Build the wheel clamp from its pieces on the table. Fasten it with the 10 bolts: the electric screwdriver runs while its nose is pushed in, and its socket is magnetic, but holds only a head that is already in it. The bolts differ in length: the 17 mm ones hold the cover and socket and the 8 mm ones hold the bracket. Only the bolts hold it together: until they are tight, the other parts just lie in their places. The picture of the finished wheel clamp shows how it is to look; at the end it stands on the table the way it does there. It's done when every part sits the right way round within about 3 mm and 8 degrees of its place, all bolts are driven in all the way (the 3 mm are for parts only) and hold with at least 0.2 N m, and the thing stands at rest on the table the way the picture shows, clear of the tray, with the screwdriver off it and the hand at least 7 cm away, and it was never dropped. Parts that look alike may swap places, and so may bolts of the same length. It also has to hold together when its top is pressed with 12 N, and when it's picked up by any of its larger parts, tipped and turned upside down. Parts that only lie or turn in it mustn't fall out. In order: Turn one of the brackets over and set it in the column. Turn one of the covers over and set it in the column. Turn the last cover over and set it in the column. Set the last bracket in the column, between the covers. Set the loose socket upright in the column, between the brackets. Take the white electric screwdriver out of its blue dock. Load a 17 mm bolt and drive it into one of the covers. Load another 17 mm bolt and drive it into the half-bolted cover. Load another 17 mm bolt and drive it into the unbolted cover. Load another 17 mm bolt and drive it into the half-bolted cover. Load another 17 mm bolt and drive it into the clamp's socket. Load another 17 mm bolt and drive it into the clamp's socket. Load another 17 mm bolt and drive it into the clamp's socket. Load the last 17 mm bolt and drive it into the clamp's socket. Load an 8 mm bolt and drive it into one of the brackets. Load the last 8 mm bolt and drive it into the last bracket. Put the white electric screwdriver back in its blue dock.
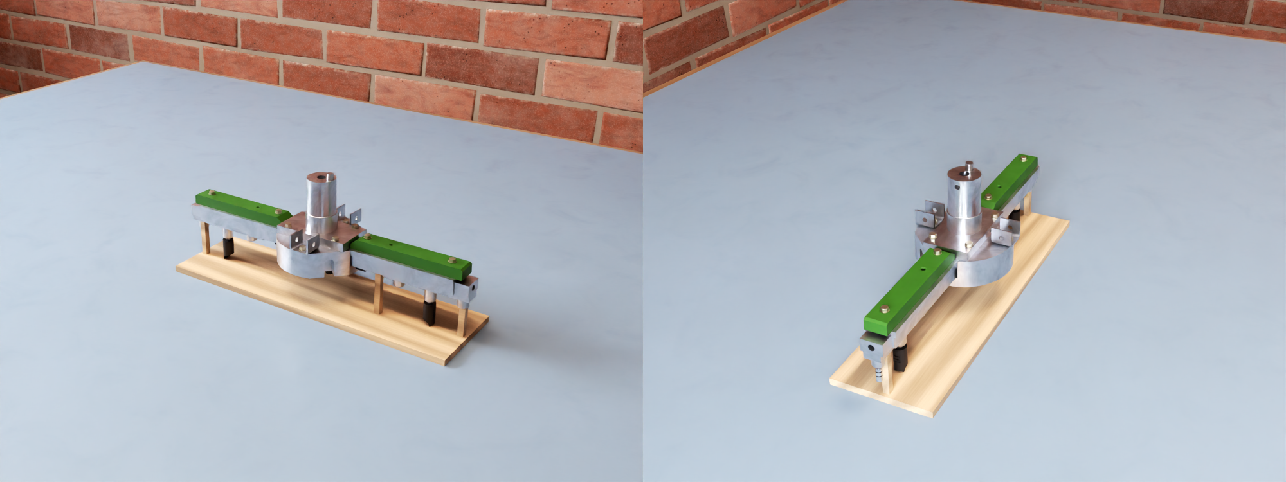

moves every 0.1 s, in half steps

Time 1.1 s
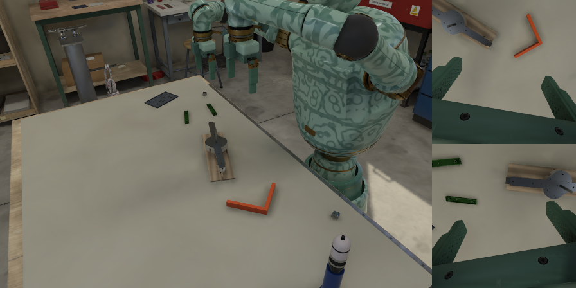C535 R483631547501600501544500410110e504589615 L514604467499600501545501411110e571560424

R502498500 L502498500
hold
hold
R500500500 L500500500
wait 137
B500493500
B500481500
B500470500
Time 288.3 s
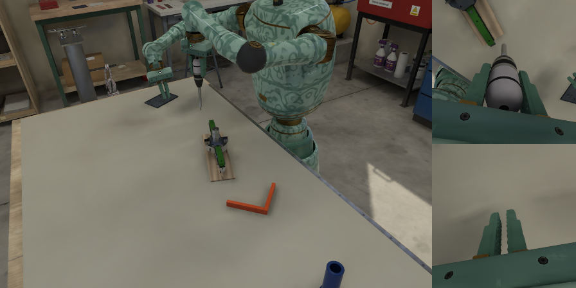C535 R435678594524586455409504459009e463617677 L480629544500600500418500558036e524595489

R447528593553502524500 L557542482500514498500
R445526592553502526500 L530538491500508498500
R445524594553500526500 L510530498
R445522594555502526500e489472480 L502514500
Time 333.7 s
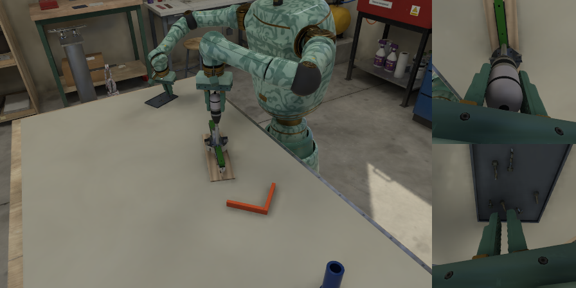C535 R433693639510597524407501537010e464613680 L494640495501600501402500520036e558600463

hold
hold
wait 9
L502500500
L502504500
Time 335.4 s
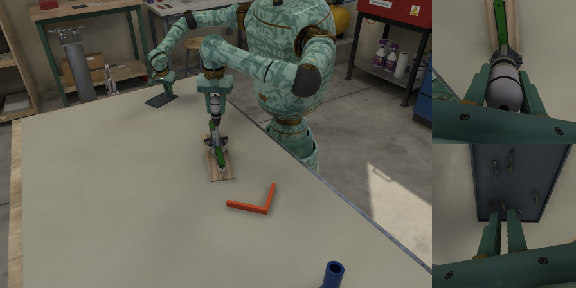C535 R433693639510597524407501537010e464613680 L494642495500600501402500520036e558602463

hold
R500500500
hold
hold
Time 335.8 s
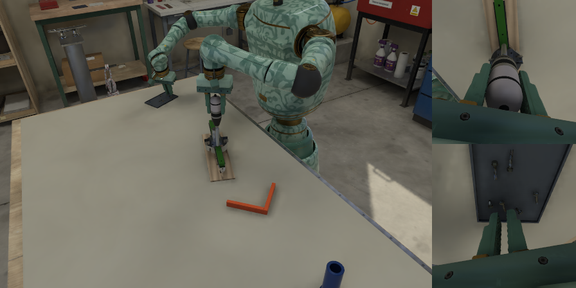C535 R433694639510597524407501537010e464613680 L494642496500600501402500520036e558602463

hold
hold
hold
hold
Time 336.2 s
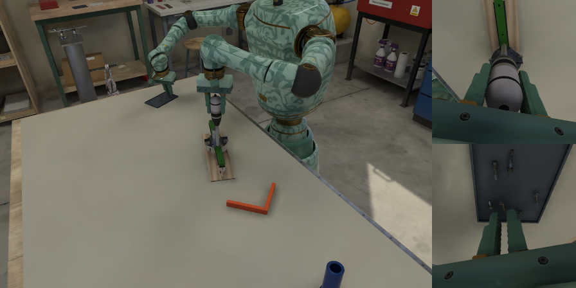C535 R433694639510597524407501537010e464613680 L494642496500600501402500520036e558602463

hold
hold
hold
hold
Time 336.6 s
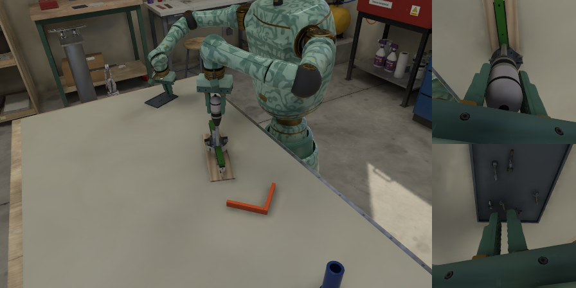C535 R433694639510597524407501537010e464613680 L494642496500600501402500520036e558602463

hold
hold
hold
hold
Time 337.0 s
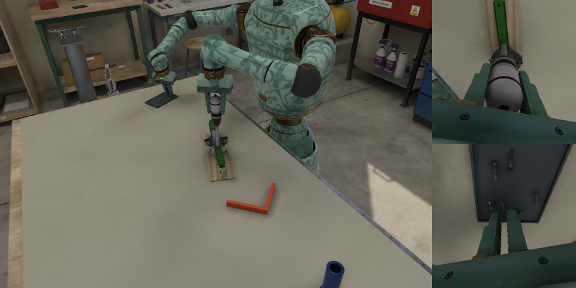C535 R433694639510597524407501537010e464613680 L494642496500600501402500520036e558602463

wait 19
L500500500
R500504502500500502500 L500504500
R500510502 L500508500
R502510502 L500510500
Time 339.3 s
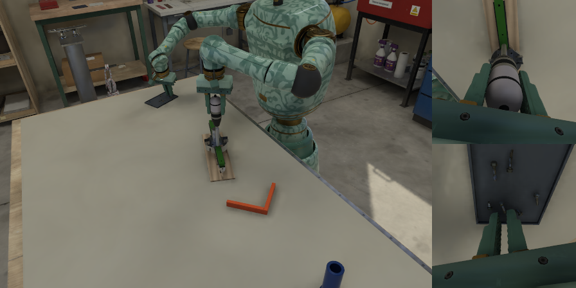C535 R433695639509597524407500537010e464613680 L494643496501600501402500520036e558602463

R500508500 L500510500
R500508500
R500508500
L500506500500500500500
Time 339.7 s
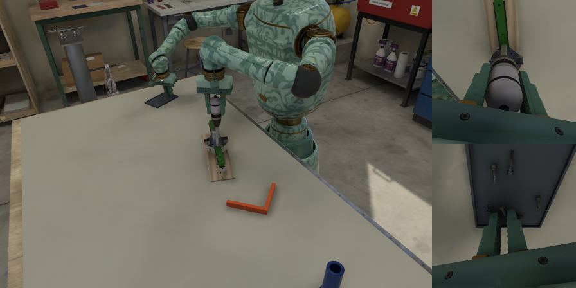C535 R433696639509597524407500537010e464614680 L494643496501600501402500520036e558602463

hold
hold
hold
hold
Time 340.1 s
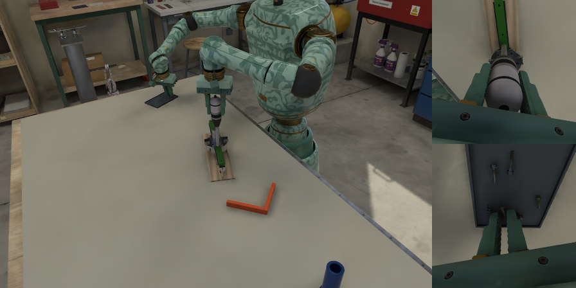C535 R433696639509597524407500537010e464614680 L494643496501600501402501520036e558602463

hold
hold
hold
hold
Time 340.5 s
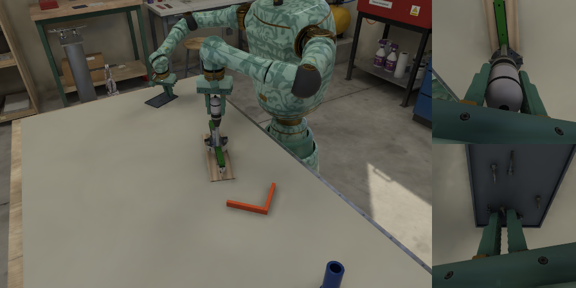C535 R433696639509597524407500537010e464614680 L494643496501600501402501520036e558602463

hold
hold
hold
hold
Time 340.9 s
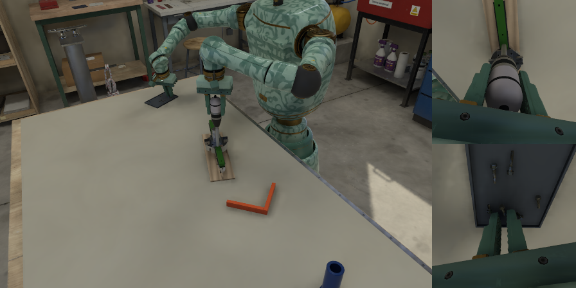C535 R433696639509597524407500537010e464614680 L494643496501600501402501520036e558602463

hold
hold
hold
hold
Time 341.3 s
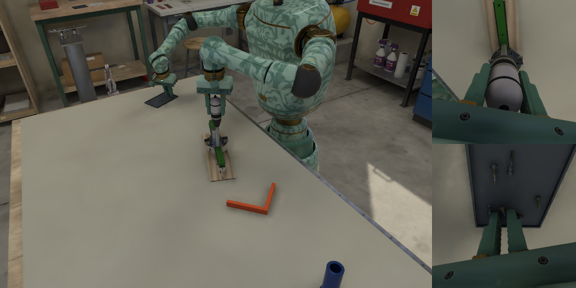C535 R433696639509597524407500537010e464614680 L494643496501600501402501520036e558602463

hold
hold
hold
hold
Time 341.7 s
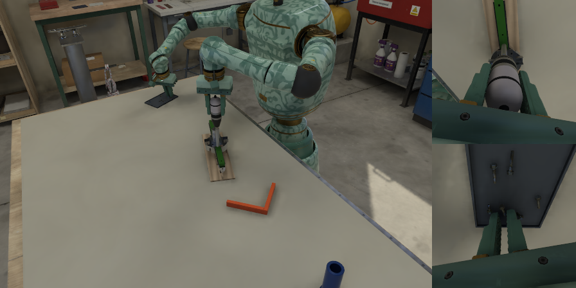C535 R433696639509597524407500537010e464614680 L494643496501600501402501520036e558602463

hold
hold
hold
hold
